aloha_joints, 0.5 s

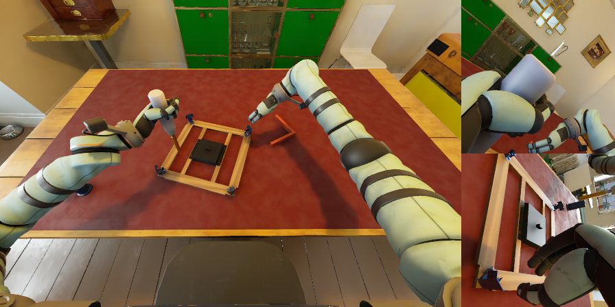R joints 68 30 -28 59 125 -108 -70, 610 -101 110, 30 25 -92, -59 81 3, 20, tips 12 23 104, 18 56 105, 3 56 105. L joints 24 61 -17 135 45 -22 121, 459 111 288, 10 -100 2, -100 -10 0, 0, tips 29 -54 86, 16 -29 62, 4 -27 60. Torso joints 193. Base. Head 0 46. Camera 170 1 539, 55 0 -84, 0 -100 0
[0.420, 1.058, -0.294, 2.356, 0.793, -0.378, 2.117, 0.00, 0.029, -0.054, 0.086, 0.016, -0.029, 0.062, 0.004, -0.027, 0.060, 1.190, 0.529, -0.484, 1.028, 2.188, -1.887, -1.220, 0.24, 0.012, 0.023, 0.104, 0.018, 0.056, 0.105, 0.003, 0.056, 0.105, 0.193, 0.000, 0.000, 0.000, -0.002, 0.802]

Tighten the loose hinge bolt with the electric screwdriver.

[0.929, 0.973, -0.772, 2.121, 0.970, -0.226, 1.936, 0.00, 0.027, -0.065, 0.079, 0.017, -0.037, 0.041, 0.005, -0.037, 0.044, 1.189, 0.530, -0.484, 1.033, 2.189, -1.887, -1.218, 0.24, 0.012, 0.024, 0.104, 0.018, 0.056, 0.105, 0.004, 0.056, 0.105, 0.193, 0.000, 0.000, 0.000, -0.004, 0.802]
